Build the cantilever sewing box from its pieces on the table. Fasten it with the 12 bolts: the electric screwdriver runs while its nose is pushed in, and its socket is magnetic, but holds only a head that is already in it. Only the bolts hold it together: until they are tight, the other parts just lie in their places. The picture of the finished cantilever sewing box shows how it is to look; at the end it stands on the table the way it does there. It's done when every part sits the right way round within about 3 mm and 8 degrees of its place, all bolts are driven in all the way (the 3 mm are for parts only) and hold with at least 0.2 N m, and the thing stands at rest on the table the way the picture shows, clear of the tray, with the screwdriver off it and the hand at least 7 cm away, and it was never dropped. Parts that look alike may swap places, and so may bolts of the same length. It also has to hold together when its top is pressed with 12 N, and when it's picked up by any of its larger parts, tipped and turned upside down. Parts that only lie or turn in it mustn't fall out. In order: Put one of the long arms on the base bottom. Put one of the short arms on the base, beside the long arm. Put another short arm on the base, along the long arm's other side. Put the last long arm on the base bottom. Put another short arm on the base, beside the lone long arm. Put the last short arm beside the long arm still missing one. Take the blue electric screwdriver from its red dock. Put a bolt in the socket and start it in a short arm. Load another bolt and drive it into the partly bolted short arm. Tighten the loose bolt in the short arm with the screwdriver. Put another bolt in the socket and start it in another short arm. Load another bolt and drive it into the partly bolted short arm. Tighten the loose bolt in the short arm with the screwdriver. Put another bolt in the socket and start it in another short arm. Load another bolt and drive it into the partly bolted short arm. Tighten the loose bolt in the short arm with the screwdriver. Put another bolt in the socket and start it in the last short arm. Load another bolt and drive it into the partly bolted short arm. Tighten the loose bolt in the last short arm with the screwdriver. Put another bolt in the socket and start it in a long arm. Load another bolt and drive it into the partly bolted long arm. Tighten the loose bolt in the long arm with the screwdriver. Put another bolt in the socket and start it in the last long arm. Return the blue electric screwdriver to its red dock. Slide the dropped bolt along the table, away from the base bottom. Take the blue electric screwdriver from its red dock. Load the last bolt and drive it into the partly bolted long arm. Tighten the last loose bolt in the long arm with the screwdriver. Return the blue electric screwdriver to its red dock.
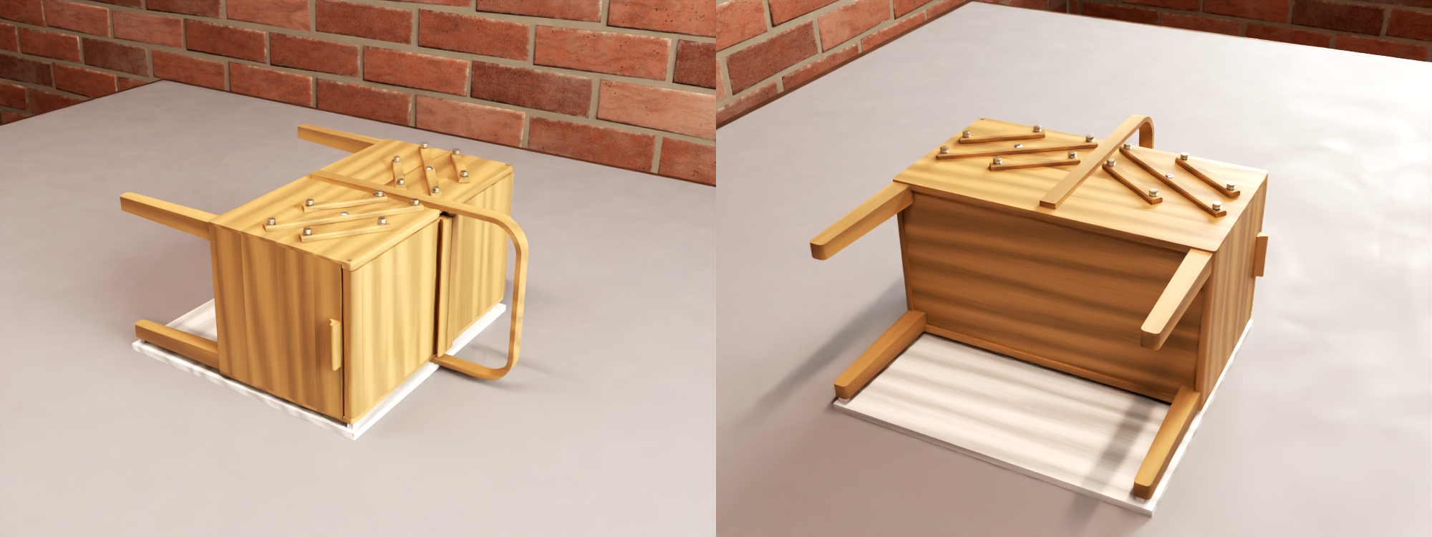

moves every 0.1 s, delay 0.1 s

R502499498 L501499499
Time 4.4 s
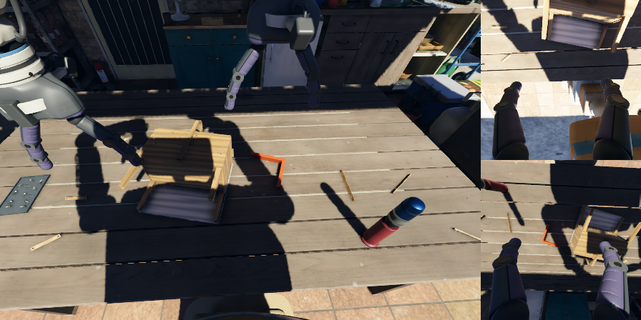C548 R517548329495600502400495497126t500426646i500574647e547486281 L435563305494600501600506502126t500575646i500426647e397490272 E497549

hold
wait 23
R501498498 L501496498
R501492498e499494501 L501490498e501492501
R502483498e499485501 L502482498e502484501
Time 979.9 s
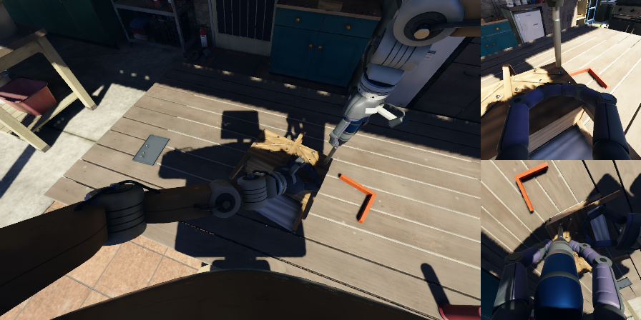C555 R569600340494600500412495452022t500479645i500518646e598508296 L553628333577536552554506416000t500506630i500495630e446588283 E500555

hold
hold
hold
hold
hold
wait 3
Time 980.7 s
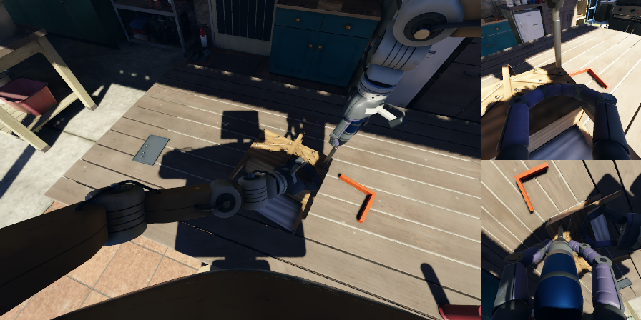C555 R569600340494600500412495452022t500479645i500518646e598508296 L553628333577536552554506416000t500506630i500495630e445588283 E500555

hold
hold
hold
hold
hold
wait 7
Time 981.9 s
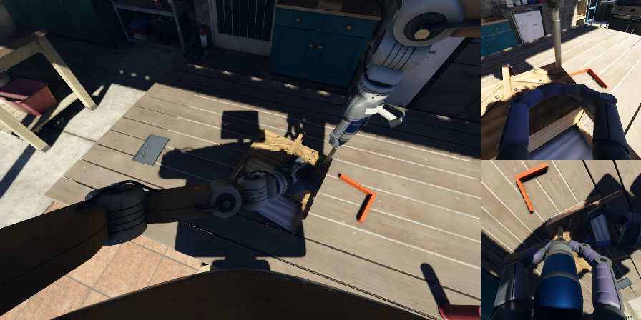C555 R569600340494600500412495452022t500479645i500518646e598508296 L553628333577536552554506416000t500506630i500495630e445588283 E500555

hold
hold
hold
hold
hold
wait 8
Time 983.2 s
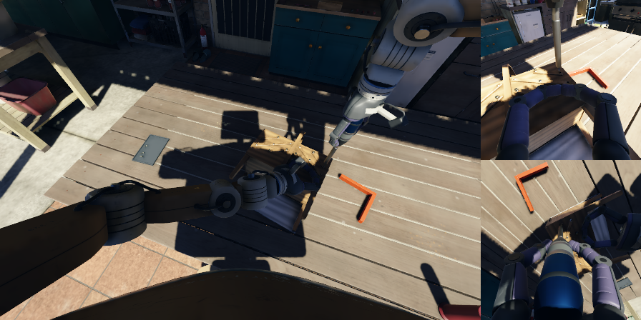C555 R569600340494600500412495452022t500479645i500518646e598508296 L553628333577536552554506416000t500506630i500495630e445588283 E500555

hold
hold
hold
hold
hold
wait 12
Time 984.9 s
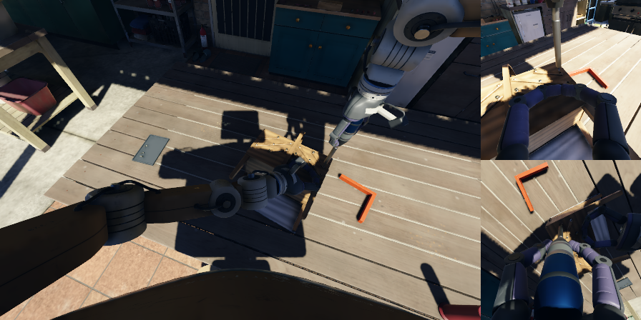C555 R569600340494600500412495452022t500479645i500518646e598508296 L553628333577536552554506416000t500506630i500495630e445588283 E500555

hold
hold
hold
hold
hold
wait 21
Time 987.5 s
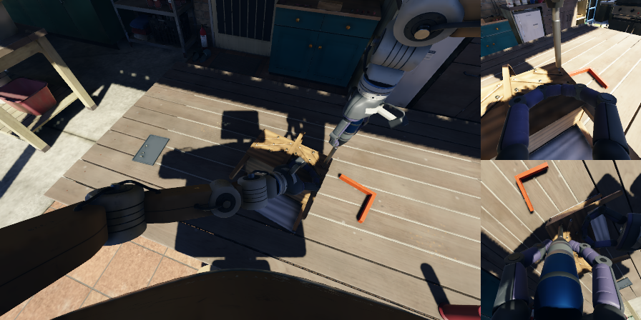C555 R569600340494600500412495452022t500479645i500518646e598508296 L553628333577536552554506416000t500506630i500495630e445588283 E500555

hold
hold
hold
hold
hold
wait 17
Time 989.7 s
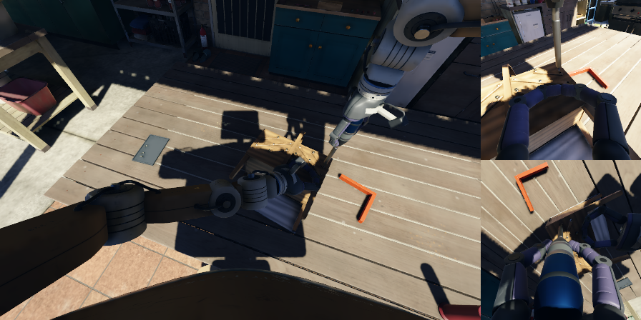C555 R569600340494600500412495452022t500479645i500518646e598508296 L553628333577536552554506416000t500506630i500495630e445588283 E500555

hold
hold
hold
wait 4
R498498498
R498498497
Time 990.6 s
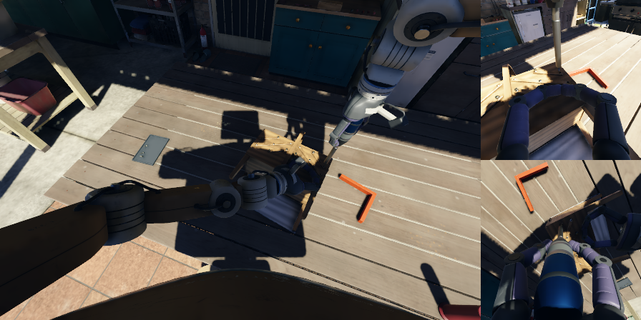C555 R569600340494600500412495452022t500479645i500518646e598508296 L553628333577536552554506416000t500506630i500495630e445588283 E500555

R499498497
R499498498
R499498498
hold
R499498498
hold
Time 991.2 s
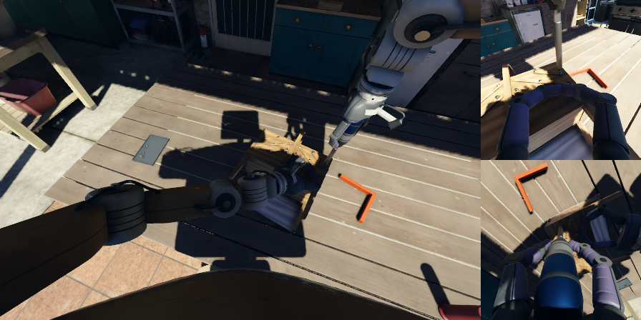C555 R568600339494600500412495452022t500479645i500518646e598508296 L553628333577536552554506416000t500506630i500495630e445588283 E500555

hold
hold
hold
hold
hold
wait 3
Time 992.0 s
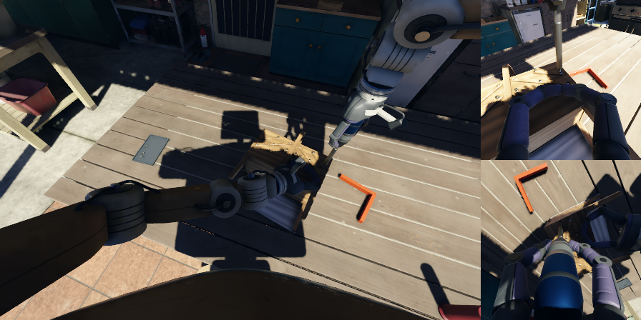C555 R568600339494600500412495452022t500479645i500518646e598508296 L553628333577536552554506416000t500506630i500495630e445588283 E500555

hold
hold
hold
hold
R499500498
R500502498
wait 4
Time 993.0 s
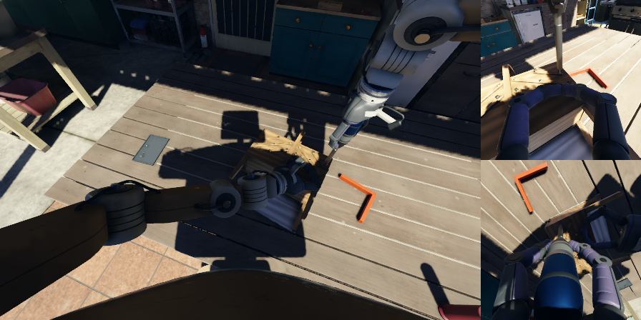C555 R569601339494600500412495452022t500479645i500518646e599509297 L553628333577536552554506416000t500506630i500495630e446588283 E500555

hold
R499497499
R499495499
R498493500
R497492501
R497493501
hold
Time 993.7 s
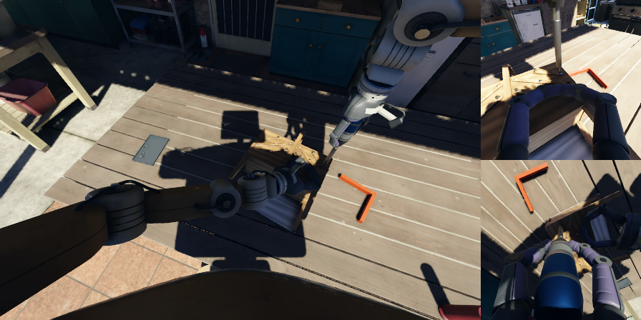C555 R568599340494600500412495452022t500479645i500518646e598508296 L553628333577536552554506416000t500506630i500495630e445588283 E500555

hold
hold
hold
hold
hold
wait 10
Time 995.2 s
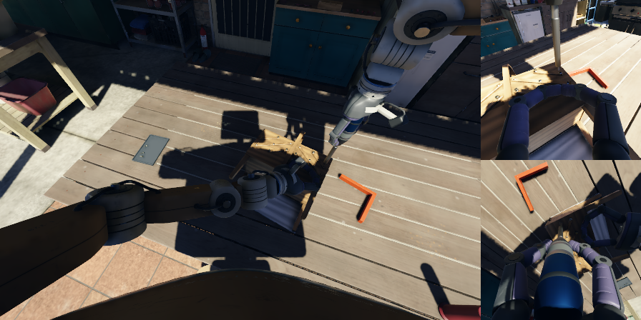C555 R568599340494600500412495452022t500479645i500518646e598508296 L553628333577536552554506416000t500506630i500495630e445588283 E500555

hold
hold
hold
hold
hold
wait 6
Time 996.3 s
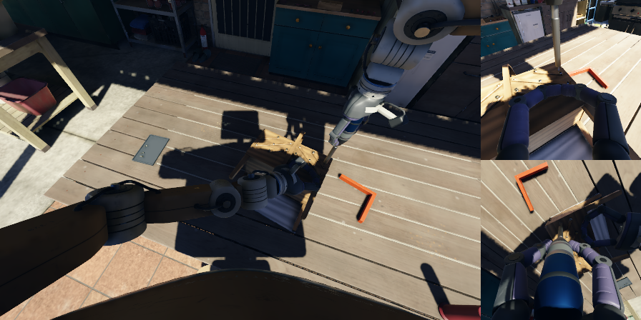C555 R568599340494600500412495452022t500479645i500518646e598508296 L553628333577536552554506416000t500506630i500495630e445588283 E500555

hold
hold
hold
hold
hold
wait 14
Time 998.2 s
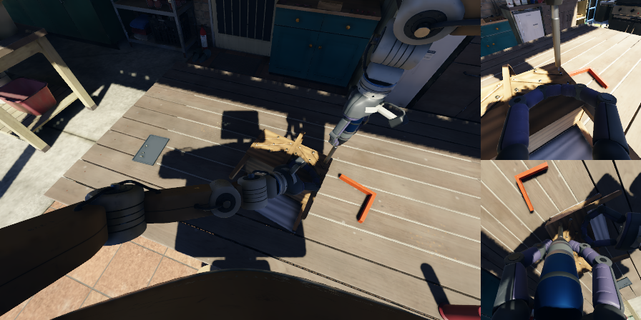C555 R568599340494600500412495452022t500479645i500518646e598508296 L553628333577536552554506416000t500506630i500495630e445588283 E500555

hold
hold
hold
hold
hold
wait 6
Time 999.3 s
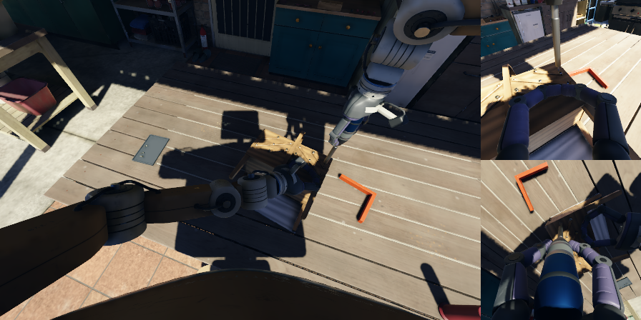C555 R568599340494600500412495452022t500479645i500518646e598508296 L553628333577536552554506416000t500506630i500495630e445588283 E500555

hold
hold
hold
hold
hold
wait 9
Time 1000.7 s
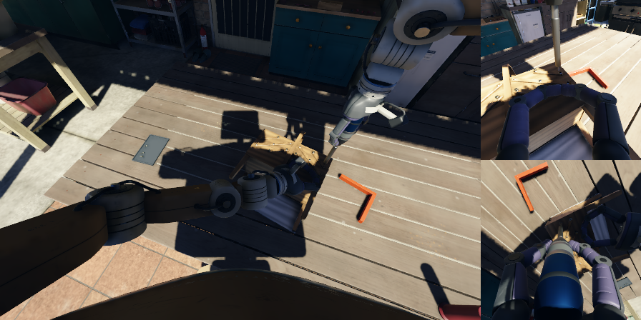C555 R568599340494600500412495452022t500479645i500518646e598508296 L553628333577536552554506416000t500506630i500495630e445588283 E500555

hold
hold
hold
hold
hold
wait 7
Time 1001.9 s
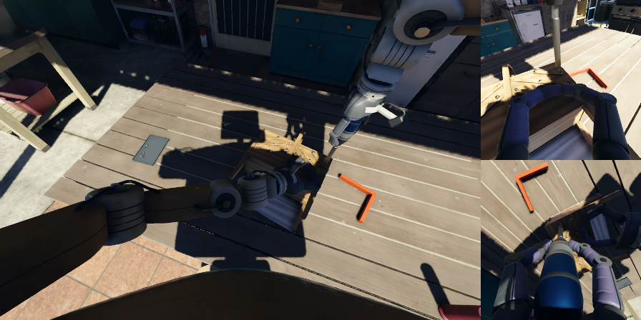C555 R568599340494600500412495452022t500479645i500518646e598508296 L553628333577536552554506416000t500506630i500495630e445588283 E500555

hold
hold
hold
hold
hold
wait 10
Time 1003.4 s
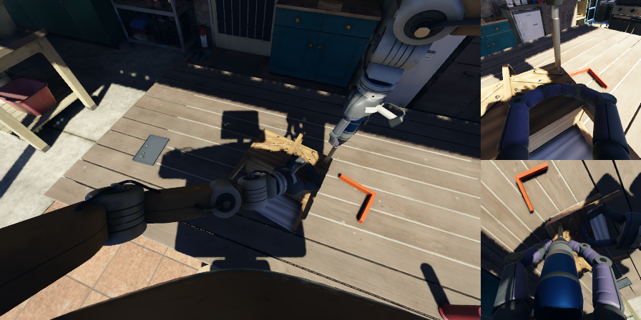C555 R568599340494600500412495452022t500479645i500518646e598508296 L553628333577536552554506416000t500506630i500495630e445588283 E500555

hold
hold
hold
hold
hold
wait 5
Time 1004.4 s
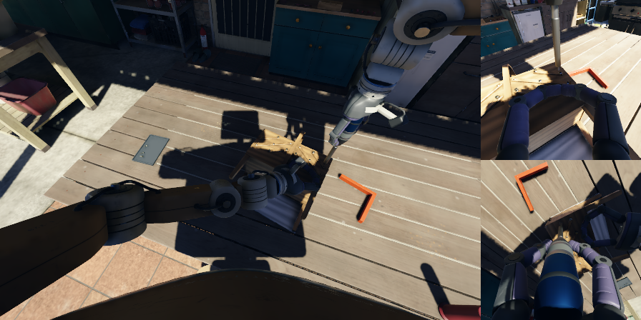C555 R568599340494600500412495452022t500479645i500518646e598508296 L553628333577536552554506416000t500506630i500495630e445588283 E500555

R499498498
R499499497
R499499496
R500499497
R500499497
R500499497
hold
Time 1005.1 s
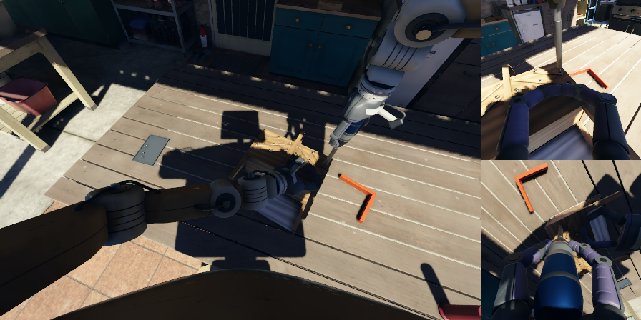C555 R569600339494600500412495452022t500479645i500518646e599508296 L553628333577536552554506416000t500506630i500495630e445588283 E500555

hold
hold
hold
hold
hold
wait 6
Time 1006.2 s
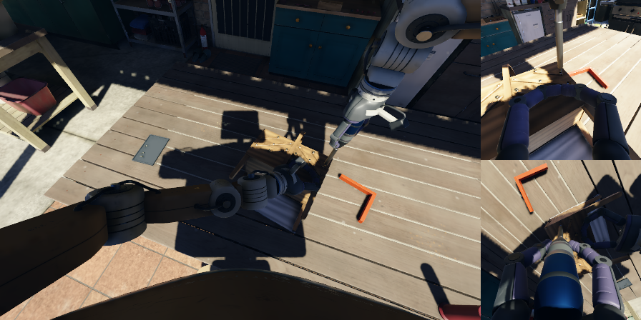C555 R569600339494600500412495452022t500479645i500518646e599508296 L553628333577536552554506416000t500506630i500495630e445588283 E500555

hold
hold
hold
R499498499
hold
hold
R499498499
hold
R499498499
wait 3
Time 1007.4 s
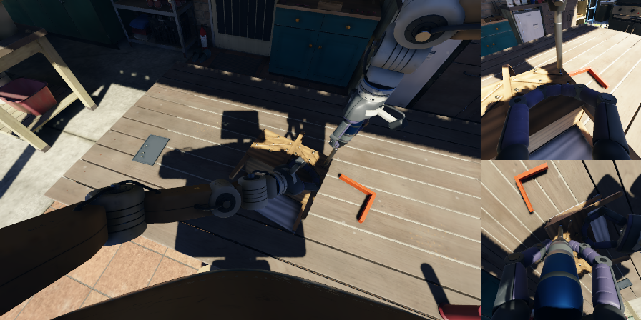C555 R569601339494600500412495452022t500479645i500518646e599508296 L553628333577536552554506416000t500506630i500495630e445588283 E500555

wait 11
R499498499
R498501499
R498502499
hold
hold
hold
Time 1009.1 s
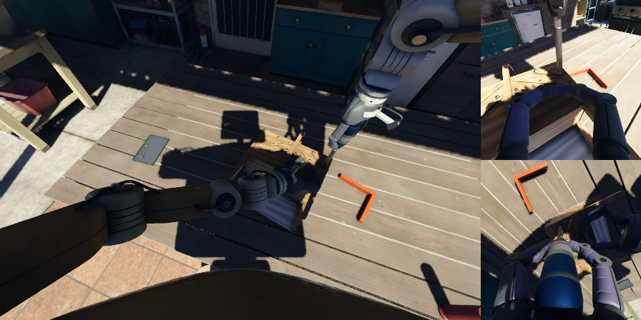C555 R568602339494600500412495452022t500479645i500518646e598509297 L553628333577536552554506416000t500506630i500495630e445588283 E500555

hold
hold
hold
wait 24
R499498498
R499499498
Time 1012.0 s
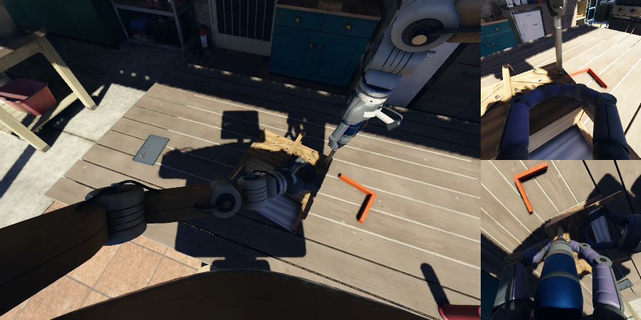C555 R568602339494600500412495452022t500479645i500518646e599509297 L553628333577536552554506416000t500506630i500495630e445588283 E500555

R499500499
hold
R500498499
R500498498
R500498497
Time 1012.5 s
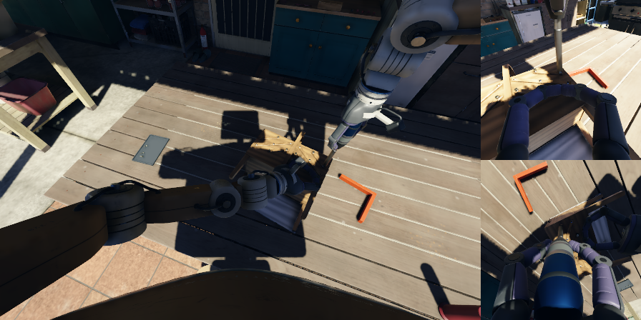C555 R569602339494600500412495452022t500479645i500518646e599510297 L553628333577536552554506416000t500506630i500495630e445588283 E500555

R498498496
hold
R497497498
R498497500
hold
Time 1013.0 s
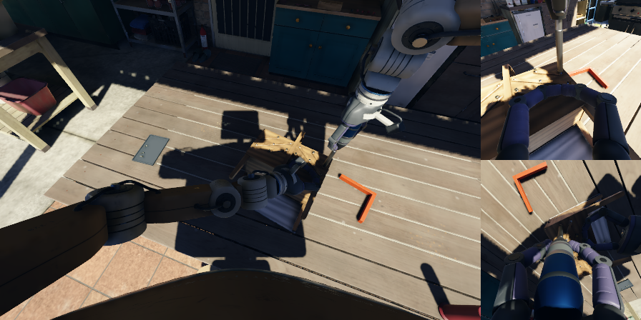C555 R568603339494600500412495452022t500479645i500518646e599510297 L553628333577536552554506416000t500506630i500495630e445588283 E500555

R499498500
hold
R499498498
R500499498
R500500498
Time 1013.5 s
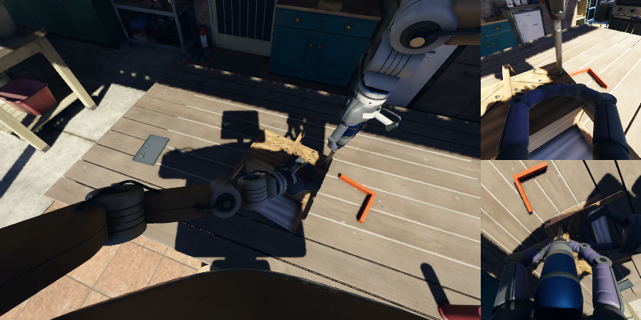C555 R568603339494600500412495452022t500479645i500518646e599510297 L553628333577536552554506416000t500506630i500495630e445588283 E500555

R499501498
R499502498
R500502499
R500502499
hold
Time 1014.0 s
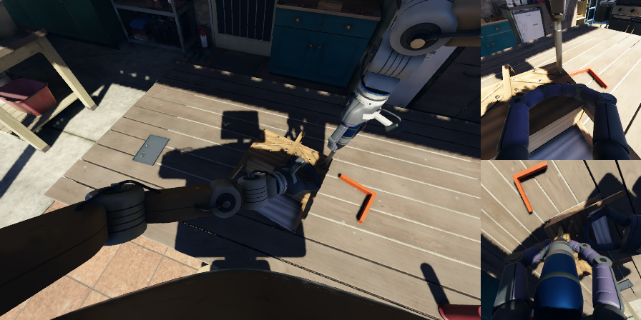C555 R569603339494600500412495452022t500480645i500518646e599510297 L553628333577536552554506416000t500506630i500495630e446588283 E500555

R499502499i500470485
hold
R499502498
R499503498
hold
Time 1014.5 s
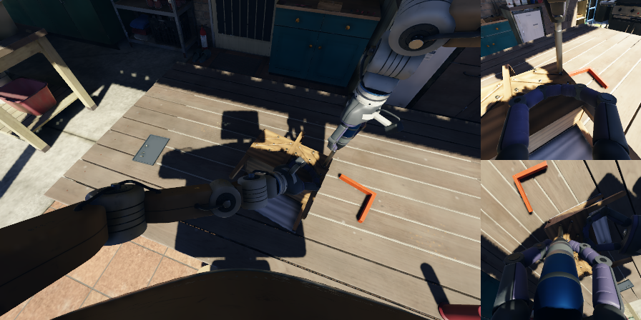C555 R569604339494600500412495452022t500479645i500518646e599511298 L553628333577536552554506416000t500506630i500495630e446588284 E500555

R498503498
hold
hold
Ri500471485
R499502499
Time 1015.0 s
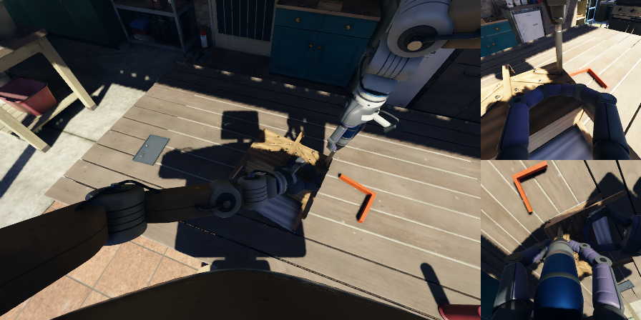C555 R569604339495600500412495452022t500479645i500518646e599511298 L553628333577536552554506416000t500506630i500495630e446588284 E500555

R499503499
hold
hold
R499503498
hold
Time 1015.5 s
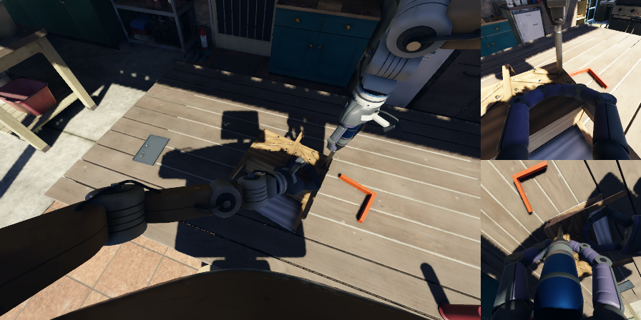C555 R569604339495600500412495452022t500479645i500518646e598511298 L553628333577536552554506416000t500506630i500495630e446588284 E500555

hold
hold
hold
R500502498
hold
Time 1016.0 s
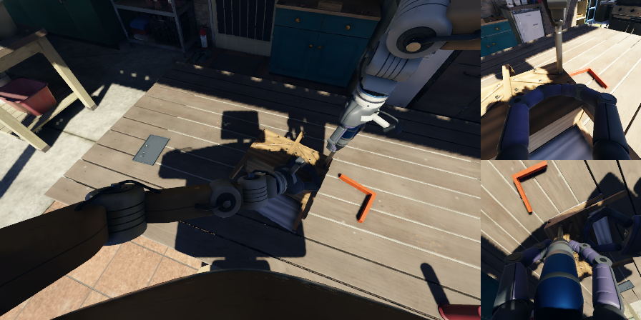C555 R569605339495600500412495452022t500479645i500518646e599511298 L553628333577536552554506416000t500506630i500495630e446588284 E500555

hold
hold
hold
hold
hold
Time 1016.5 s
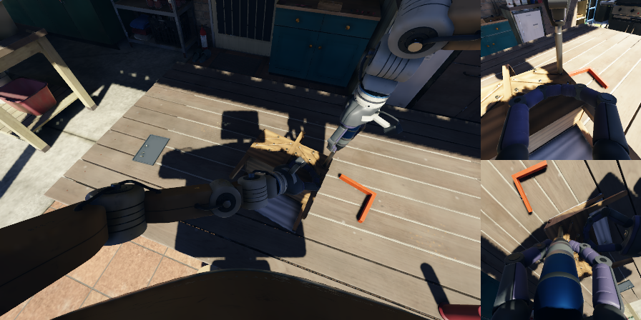C555 R569605339494600500412495452022t500480645i500518646e599511298 L553628333577536552554506416000t500506630i500495630e446588284 E500555

hold
hold
hold
hold
hold
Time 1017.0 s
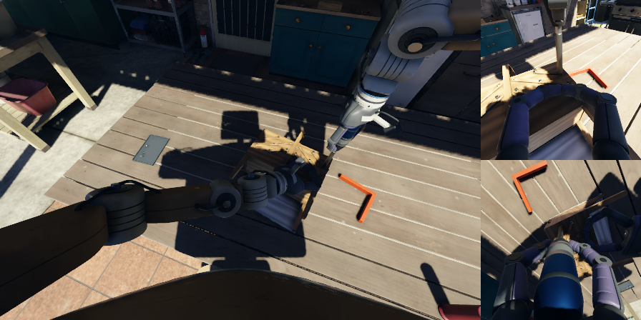C555 R569605339494600500412495452022t500479645i500518646e599511298 L553628333577536552554506416000t500506630i500495630e446588283 E500555

hold
R499501498
R499499498
R499497498
R498497500
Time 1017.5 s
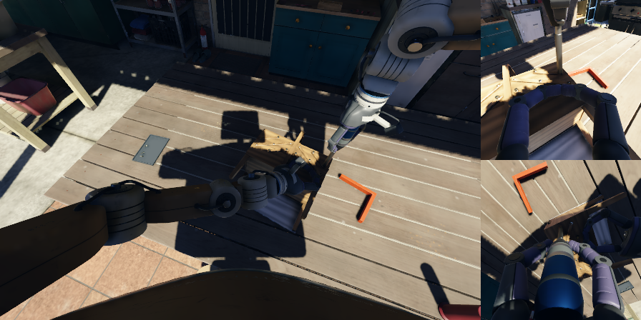C555 R569604339495600499412495452021t500480645i500518646e599511298 L553628333577536552554506416000t500506630i500495630e446588284 E500555

hold
hold
hold
hold
hold
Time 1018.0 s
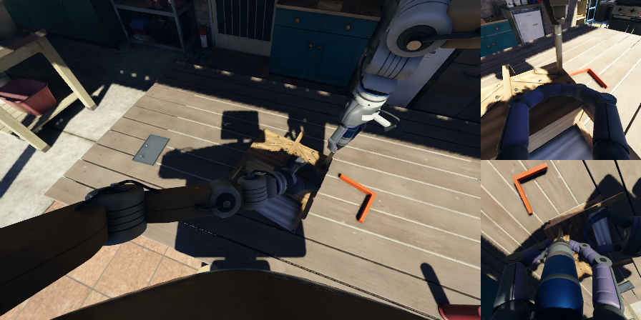C555 R569604339495600499412495452021t500480645i500518646e598511298 L553628333577536552554506416000t500506630i500495630e445588283 E500555

hold
hold
hold
hold
hold
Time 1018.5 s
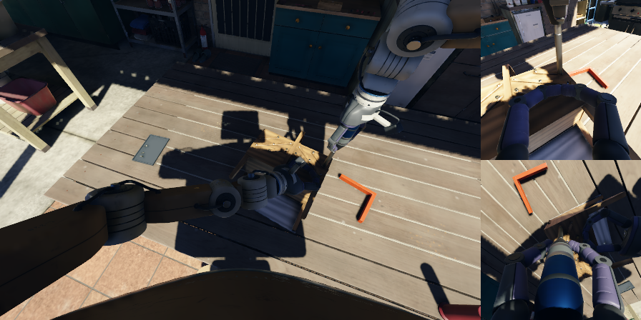C555 R569604339495600499412495452021t500480645i500518646e598511298 L553628333577536552554506416000t500506630i500495630e445588283 E500555

hold
hold
hold
hold
hold
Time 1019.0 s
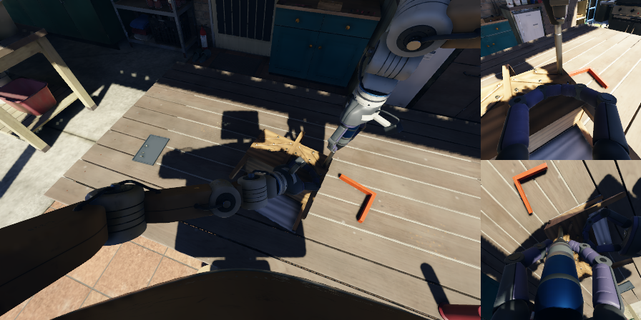C555 R569604339495600499412495452021t500480645i500518646e598511298 L553628333577536552554506416000t500506630i500495630e445588283 E500555

hold
hold
hold
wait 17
R499499499
R500501498
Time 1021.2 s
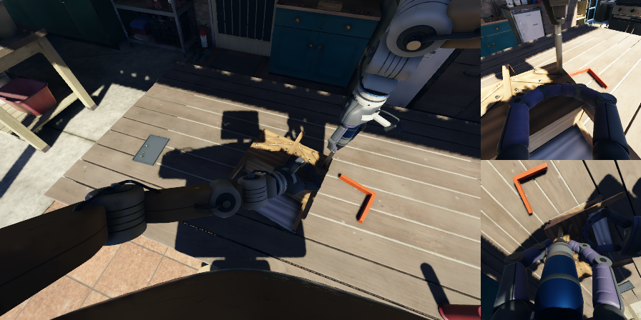C555 R569604339495600499412495452021t500480645i500518646e598511298 L553628333577536552554506416000t500506630i500495630e445588283 E500555

R500503497
R499504497
R499503498
hold
hold
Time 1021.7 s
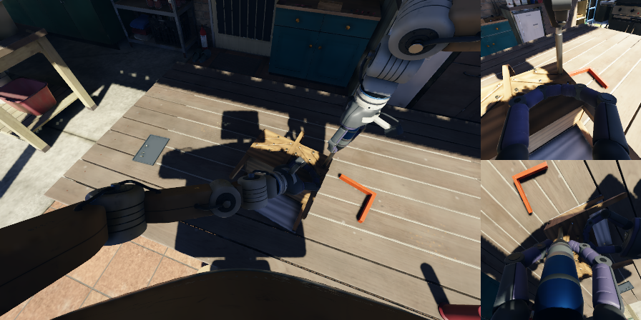C555 R569605339495600500412495452021t500480645i500518646e599511298 L553628333577536552554506416000t500506630i500495630e446588283 E500555

hold
R499501499
R499499499
R499497499e497497501
hold
